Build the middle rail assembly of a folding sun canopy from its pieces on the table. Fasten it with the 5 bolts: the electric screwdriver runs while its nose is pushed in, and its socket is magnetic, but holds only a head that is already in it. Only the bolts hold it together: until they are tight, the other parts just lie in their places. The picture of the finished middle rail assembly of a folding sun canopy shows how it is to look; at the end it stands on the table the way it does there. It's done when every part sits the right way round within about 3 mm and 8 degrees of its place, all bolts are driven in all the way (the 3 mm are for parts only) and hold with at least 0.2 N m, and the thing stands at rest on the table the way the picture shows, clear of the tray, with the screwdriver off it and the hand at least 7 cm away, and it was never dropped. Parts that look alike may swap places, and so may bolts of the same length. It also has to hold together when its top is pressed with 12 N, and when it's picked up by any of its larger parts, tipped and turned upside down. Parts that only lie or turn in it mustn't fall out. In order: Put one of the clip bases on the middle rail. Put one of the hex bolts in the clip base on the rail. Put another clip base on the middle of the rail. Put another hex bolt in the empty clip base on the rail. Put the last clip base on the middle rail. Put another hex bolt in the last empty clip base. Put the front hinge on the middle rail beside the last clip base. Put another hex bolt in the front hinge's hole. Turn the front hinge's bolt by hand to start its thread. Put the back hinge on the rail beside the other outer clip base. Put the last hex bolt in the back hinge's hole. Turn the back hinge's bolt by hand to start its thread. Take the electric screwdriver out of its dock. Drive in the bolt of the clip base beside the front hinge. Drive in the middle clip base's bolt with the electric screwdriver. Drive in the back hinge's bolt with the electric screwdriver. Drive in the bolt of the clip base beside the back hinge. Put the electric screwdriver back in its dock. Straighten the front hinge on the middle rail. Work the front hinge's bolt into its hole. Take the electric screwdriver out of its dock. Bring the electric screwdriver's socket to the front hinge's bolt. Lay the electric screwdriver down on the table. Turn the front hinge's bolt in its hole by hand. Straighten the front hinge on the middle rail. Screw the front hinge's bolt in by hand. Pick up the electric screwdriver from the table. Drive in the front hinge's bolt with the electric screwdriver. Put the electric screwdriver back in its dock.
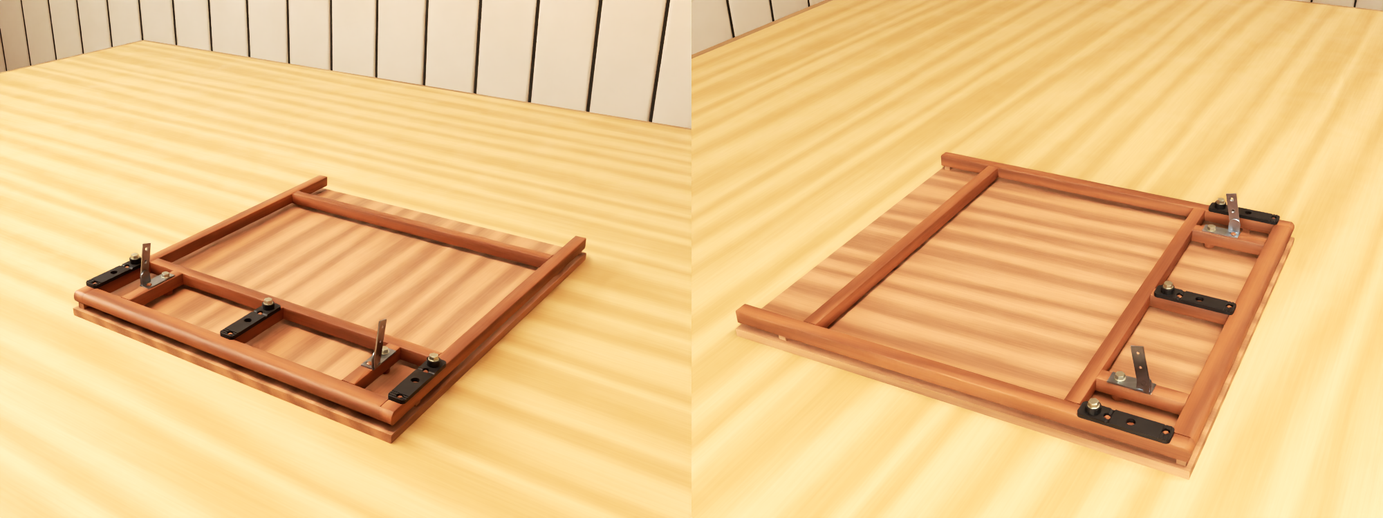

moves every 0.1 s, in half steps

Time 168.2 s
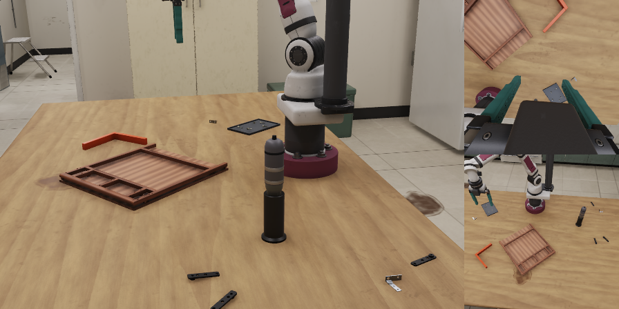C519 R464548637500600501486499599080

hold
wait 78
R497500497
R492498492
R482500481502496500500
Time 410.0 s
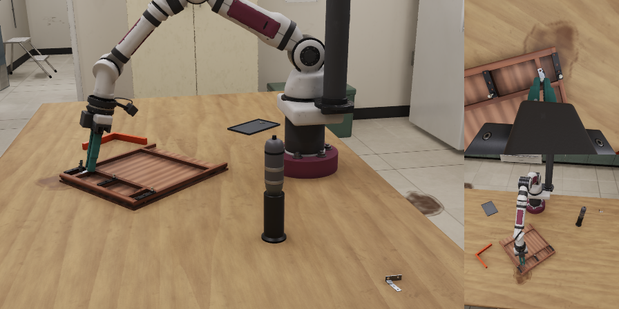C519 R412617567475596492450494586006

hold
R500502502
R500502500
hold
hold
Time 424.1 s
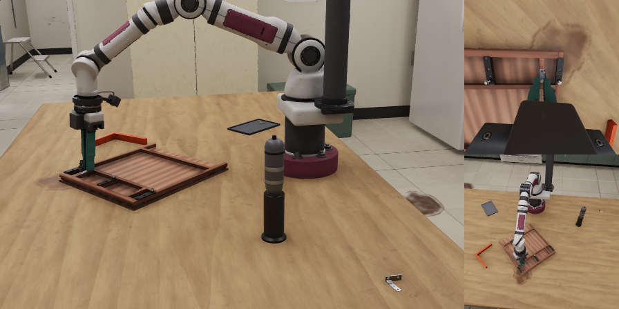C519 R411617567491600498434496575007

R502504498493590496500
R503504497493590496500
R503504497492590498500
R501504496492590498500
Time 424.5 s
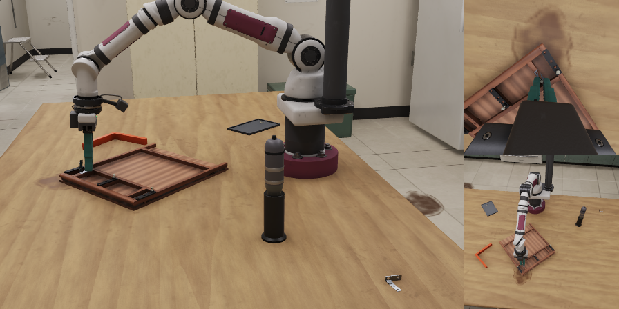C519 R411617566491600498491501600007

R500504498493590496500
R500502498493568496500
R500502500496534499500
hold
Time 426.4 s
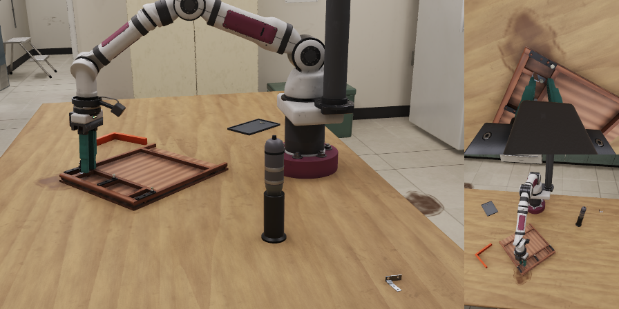C519 R411617566492600498530504595021

hold
hold
R502496500500498500497
R502496500502482502500
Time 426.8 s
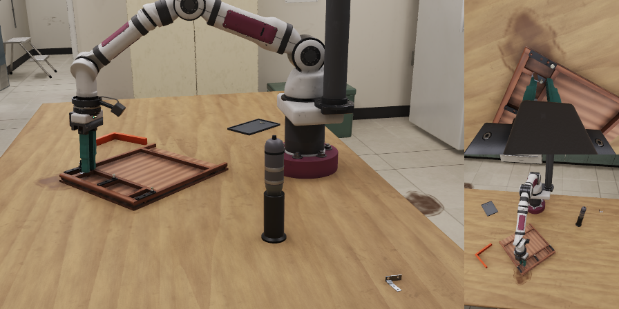C519 R411617566493600498530504595017

R502498500503450503500
R500498502506424501497
R499498504508412502500
R500500502507410504500
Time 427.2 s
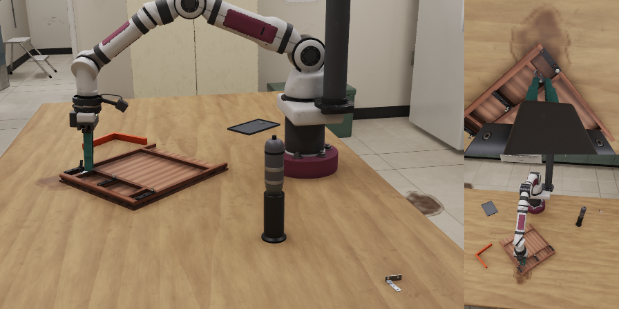C519 R412617566492600498483501599011

R500500502507412504500
R498500502508412502500
R498500502508412502500
R500500502506426501505
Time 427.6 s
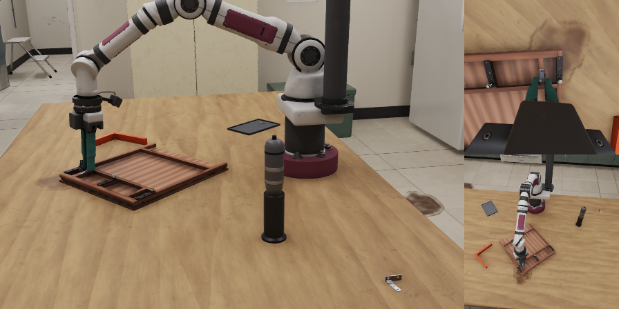C519 R411617567492600498428495569011

R500500502504460501500
hold
hold
R502500500500500500497
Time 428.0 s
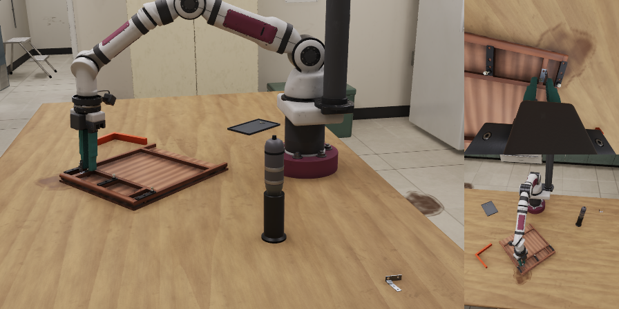C519 R411617567492600498417494555016

hold
R500500500
hold
hold
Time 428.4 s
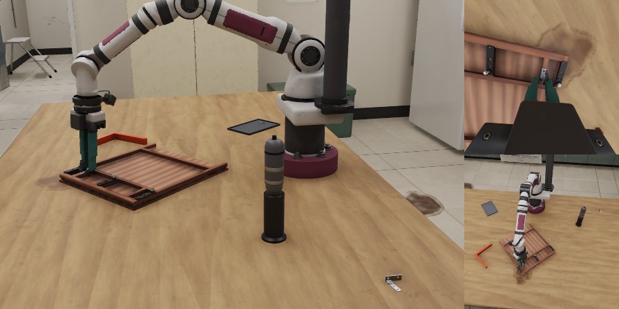C519 R411617567492600498417494555013

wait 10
R500500500500500500503
hold
R500500500498508500500
R500500500496540499500
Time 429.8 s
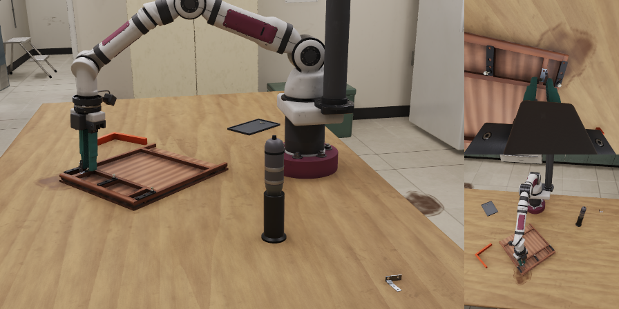C519 R411617567492600498418494557016

R502500500494572499500
R502500498494586499500
R500498498492588498500
R498498498492590498500
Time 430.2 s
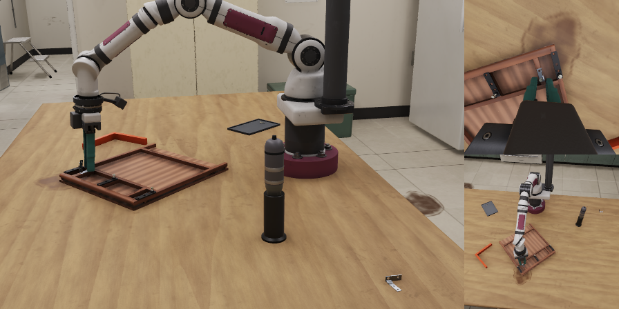C519 R412617567492600498461498592016

R498500498493590496500
R501500496493588496500
R501500496494582499500
R500500498496550499500
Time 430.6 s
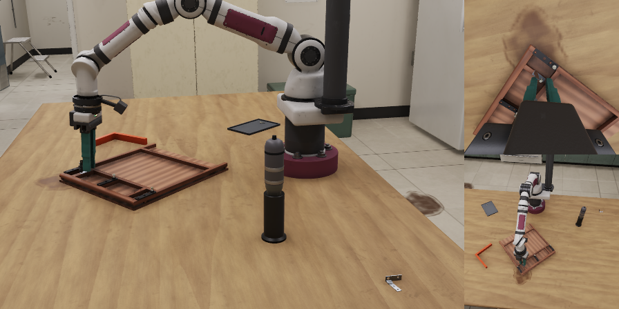C519 R412617566492600498522504597016

R500500500498518500500
hold
hold
hold
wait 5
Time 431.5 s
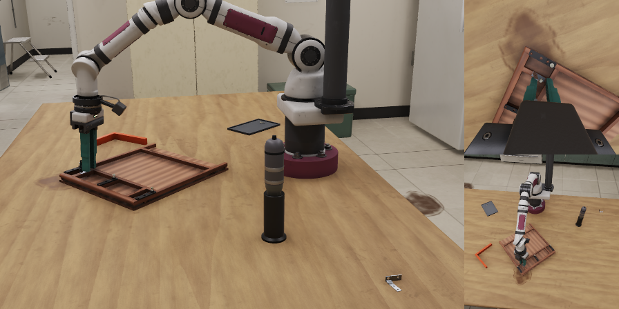C519 R412617566492600498530504595016

R500500500500500500497
R500500500500500500496
hold
R500500500500500500497
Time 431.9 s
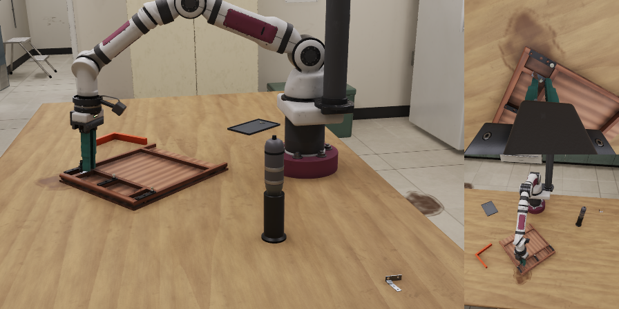C519 R412617566492600498530504595009

hold
R500500500500500500497
hold
hold
hold
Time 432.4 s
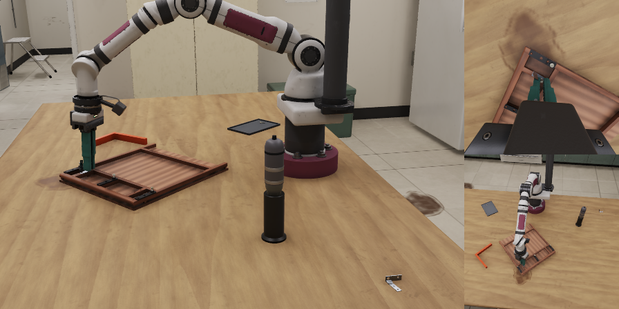C519 R412617566492600498530504595006

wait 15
R500500500500500500507
hold
hold
hold
hold
hold
hold
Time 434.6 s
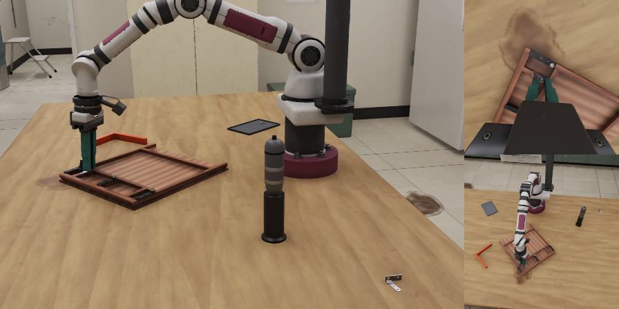C519 R412617566492600498530504595013

hold
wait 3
R498500500
R498500500502486500500
R500500500504454501500
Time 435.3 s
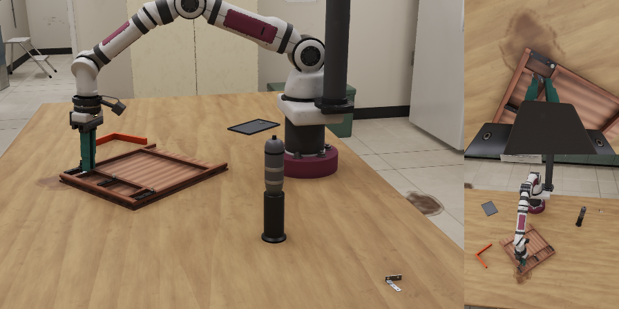C519 R411617566492600498527504596013

R502500502506424501500
R501500504506412501500
R499500504508412502500
R500502502507412504500
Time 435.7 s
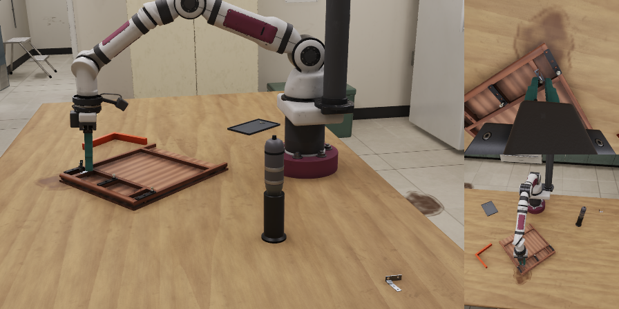C519 R412617567492600498470499595013

R500502502507410504500
R498500502508410502500
R498498502506426501500
R498500502504458501500
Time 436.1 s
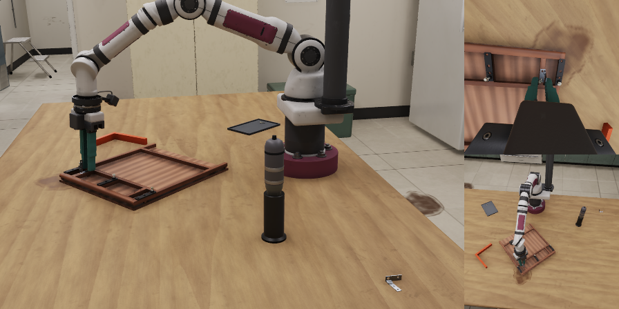C519 R411617567492600498420495560013

hold
hold
hold
hold
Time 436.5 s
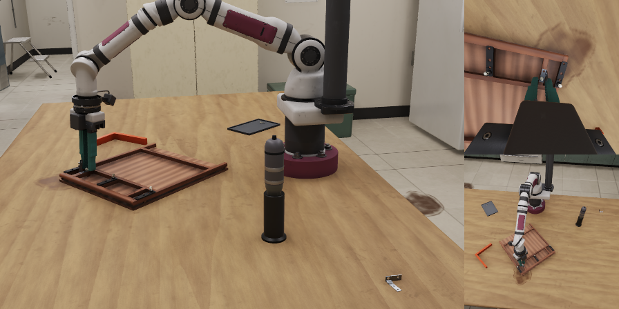C519 R411617567492600498417494555013

hold
hold
hold
hold
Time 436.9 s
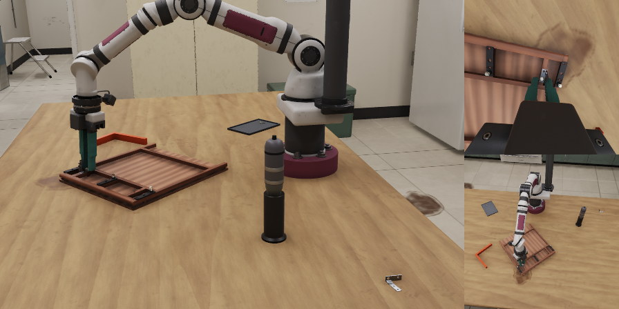C519 R411617567492600498417494556013

hold
hold
hold
hold
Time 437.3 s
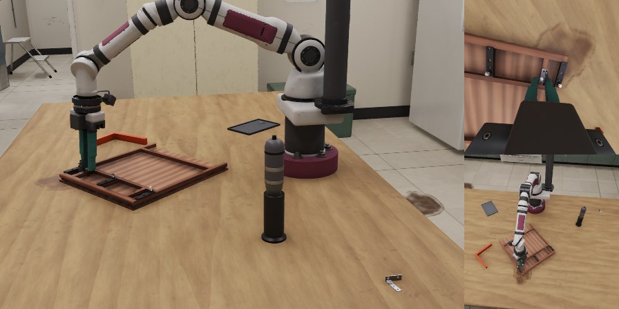C519 R411617567492600498417494556013

hold
hold
hold
hold
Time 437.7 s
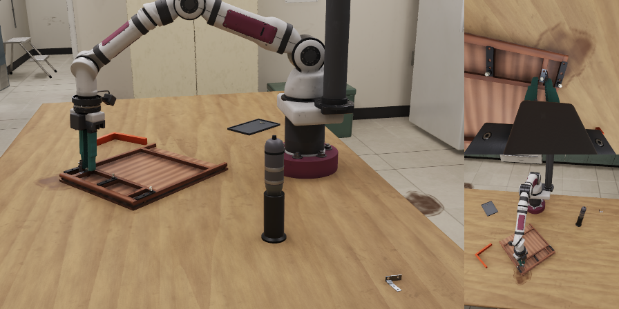C519 R411617567492600498417494556013

hold
hold
hold
hold
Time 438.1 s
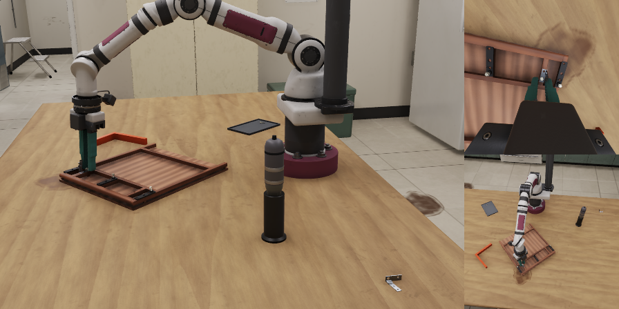C519 R411617567492600498417494556013

hold
hold
hold
hold
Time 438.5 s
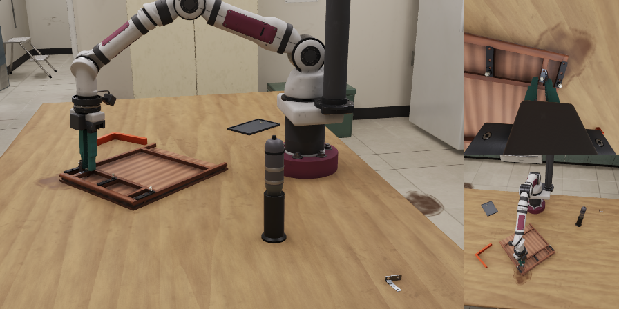C519 R411617567492600498417494556013

hold
hold
hold
hold
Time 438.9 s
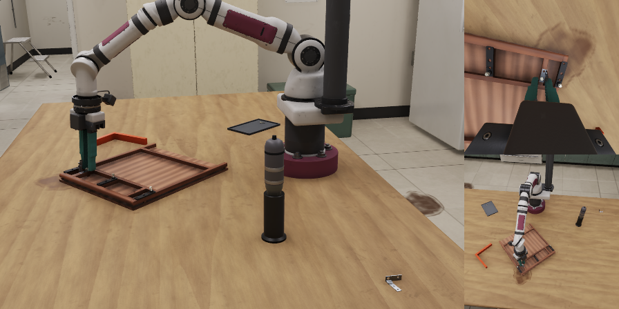C519 R411617567492600498417494556013

hold
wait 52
R502498500
R502494500
R504484499
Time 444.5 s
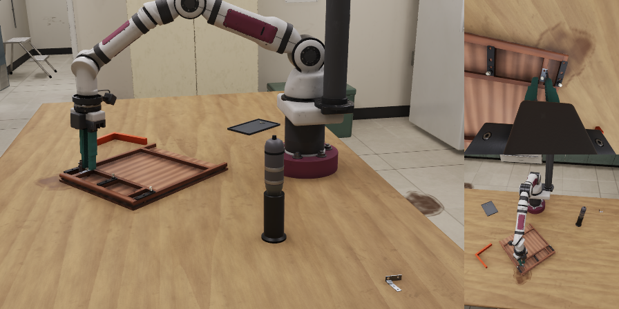C519 R411616567492600498417494556013

R504474499498500500500
R502462500496502501500
R500456500493506503500
R493458496489510502500
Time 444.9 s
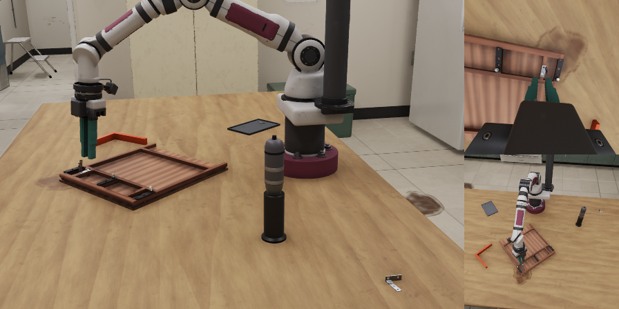C519 R412608567490599495419495558013

R483468492487514503500
R479486491485514503500
R481500492487512503500
R489510495491508502500
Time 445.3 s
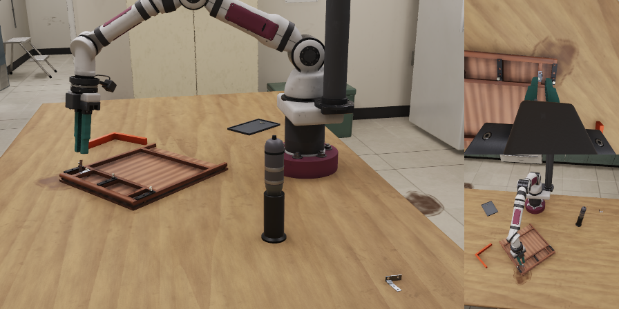C519 R408606565488598487425499566013

R494512499496504501500
hold
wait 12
R500500500500500500497
R500502500500500500509
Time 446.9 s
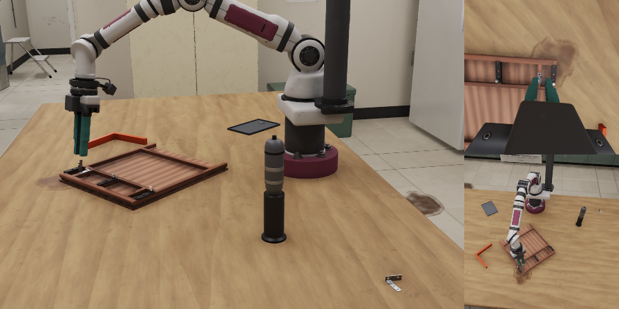C519 R408607565487598486425500566013

R500504498
R500506500500500500497
R500508500
R500510500
